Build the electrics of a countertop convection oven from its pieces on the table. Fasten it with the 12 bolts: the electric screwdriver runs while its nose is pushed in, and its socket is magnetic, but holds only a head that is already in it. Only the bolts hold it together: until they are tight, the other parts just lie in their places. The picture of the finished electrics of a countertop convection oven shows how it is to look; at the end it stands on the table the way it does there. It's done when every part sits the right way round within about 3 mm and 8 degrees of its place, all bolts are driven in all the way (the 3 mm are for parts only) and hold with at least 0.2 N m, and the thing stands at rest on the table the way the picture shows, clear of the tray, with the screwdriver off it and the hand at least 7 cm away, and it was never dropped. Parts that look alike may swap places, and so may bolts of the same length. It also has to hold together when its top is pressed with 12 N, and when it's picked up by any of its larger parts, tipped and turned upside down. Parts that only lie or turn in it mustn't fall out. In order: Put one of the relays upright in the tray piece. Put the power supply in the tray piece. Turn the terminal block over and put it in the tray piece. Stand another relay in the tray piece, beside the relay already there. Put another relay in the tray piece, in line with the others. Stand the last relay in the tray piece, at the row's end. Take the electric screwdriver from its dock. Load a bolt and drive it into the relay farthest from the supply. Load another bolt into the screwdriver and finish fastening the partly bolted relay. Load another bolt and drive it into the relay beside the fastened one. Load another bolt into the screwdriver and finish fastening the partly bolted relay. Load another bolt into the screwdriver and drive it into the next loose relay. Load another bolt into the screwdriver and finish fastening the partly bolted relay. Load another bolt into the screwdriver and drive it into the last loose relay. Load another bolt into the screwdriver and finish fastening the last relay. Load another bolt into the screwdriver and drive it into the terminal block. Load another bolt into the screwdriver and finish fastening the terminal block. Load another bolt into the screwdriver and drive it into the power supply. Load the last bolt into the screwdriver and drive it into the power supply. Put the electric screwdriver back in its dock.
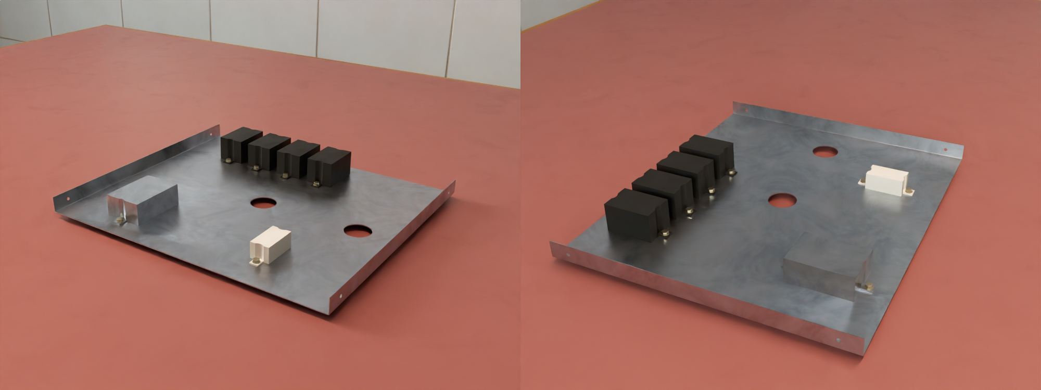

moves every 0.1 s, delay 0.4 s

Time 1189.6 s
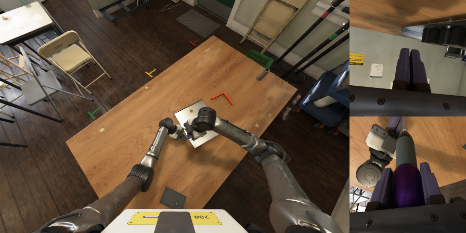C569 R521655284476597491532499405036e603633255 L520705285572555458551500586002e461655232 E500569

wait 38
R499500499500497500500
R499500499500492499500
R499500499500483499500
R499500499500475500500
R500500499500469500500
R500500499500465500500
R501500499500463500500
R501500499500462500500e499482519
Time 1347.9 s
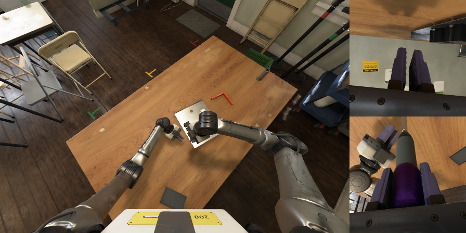C569 R526653282483598491551501414036e611619263 L512705282564561453567485572006e444657232 E500569

R516504537501473496500e498483514 L499503449526533495500
R518504537500472497500 L499502449524531496500
R518502537499472497500 L499501450523530496500
R516503537498473497500 L499500451522528497500
R514505537498473498500 L499500449521526499500
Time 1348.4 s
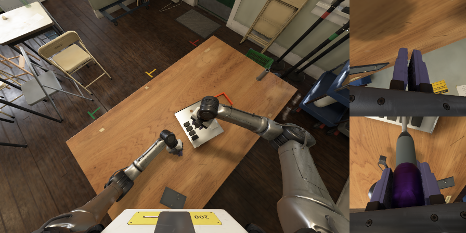C569 R534655300494599491585500447036e610611270 L510707256541580456590457506006e432659219 E500569

R515505536497473499500 L499500448520525500500
R517504535496474499500 L499501447519524502500
R517503535495474499500 L499500449517522503500
R516504534494475500500 L498500451515521505500
R514505530494478500500 L498502454513520507500
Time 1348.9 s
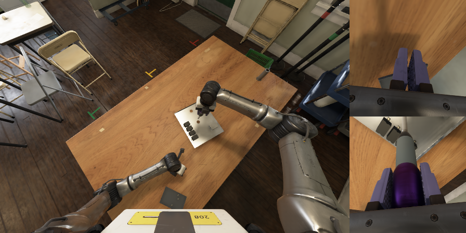C569 R542658320503599488600497494036e606605277 L510707229526593475575464444006e422658209 E500569

R513507526495482500500 L499505456512518508500e509501489
R509507519496487501500 L500508466509514507500
R505506513498491501500 L500510477506510505500
R502504507499494500500 L500509489503505503500
R501503503 L499507496
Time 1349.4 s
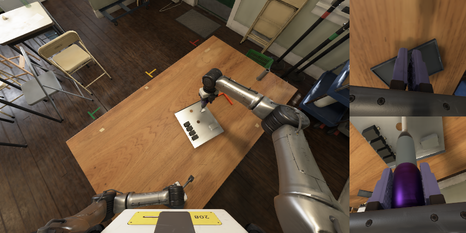C569 R551661337509598480593499536036e596601284 L509707204512599495548490413006e423658201 E500569

L500504500
R500500501
L500500500
hold
hold
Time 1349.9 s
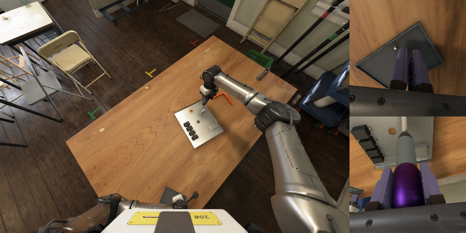C569 R553664342511597478588501547036e592601285 L509712195505600502537500407006e425659199 E500569

hold
hold
hold
hold
hold
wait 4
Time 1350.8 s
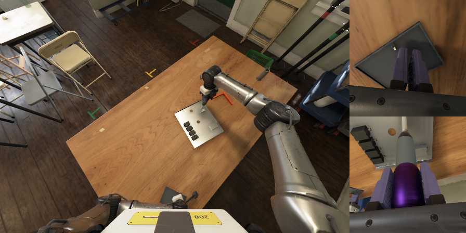C569 R553664342511597478588501547036e592602285 L509712195505600502537500407006e425659199 E500569

hold
hold
hold
hold
hold
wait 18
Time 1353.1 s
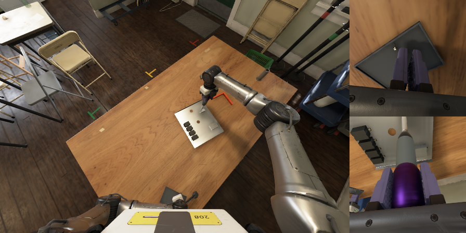C569 R553664342511597478588501547036e592602285 L509712195505600502537500407006e425659199 E500569

hold
hold
hold
hold
hold
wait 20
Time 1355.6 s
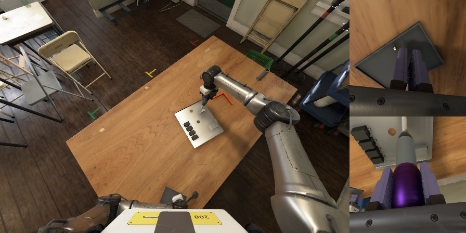C569 R553664342511597478588501547036e592602285 L509712195505600502537500407006e425659199 E500569

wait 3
R500501501 L501501501501500498500
R502503501 L502503502502500495500
R502507501 L503505502504500491500
R502510501 L504507502505500487500
R501512501 L504507502505500486500
R500511501 L502506502505500488500
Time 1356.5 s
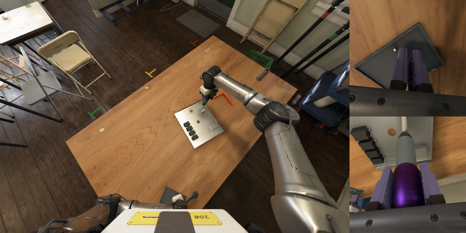C569 R553665342511597478588501547036e592602285 L509712195508600503537500407006e424659199 E500569

R500508501 L502503502503500492500
R501505501
L501500501
L501501501
L500502500
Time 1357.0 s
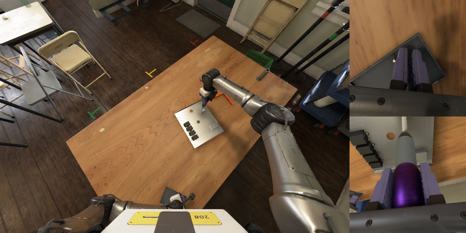C569 R553671342511597478588501547036e590604285 L511716196528595511537500407006e418657199 E500569

L500503500
R500499500 L500504500
L501505500
L501505500
L500505500
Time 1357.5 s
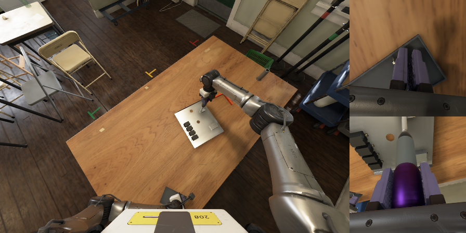C569 R553671342511597478588501547036e590605285 L511717196528595511537500407006e418657199 E500569

L500504501
L500503501
hold
L500501500
L500501500501500500494
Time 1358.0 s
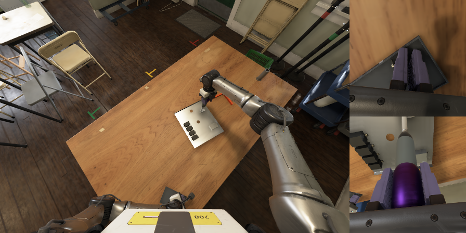C569 R553671342511597478588501547036e590605285 L511719196528595511537500407006e418657199 E500569

hold
hold
hold
hold
L499501501
hold
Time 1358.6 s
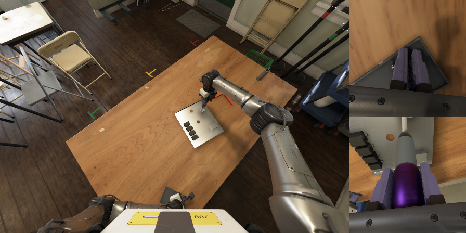C569 R554672342511597478588501547036e590605285 L511719196528595512537500407006e419657198 E500569

hold
hold
hold
hold
hold
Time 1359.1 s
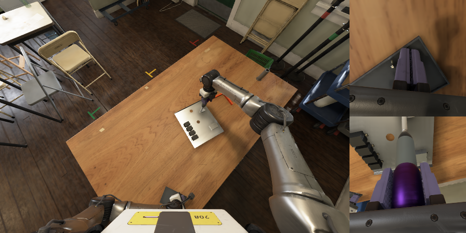C569 R553671342511597478588501547036e590605285 L511719196528595512538500407002e418657198 E500569

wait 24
R500499501
hold
R500500501
hold
hold
R500499500
R501500500
hold
R501501501
R500501501
hold
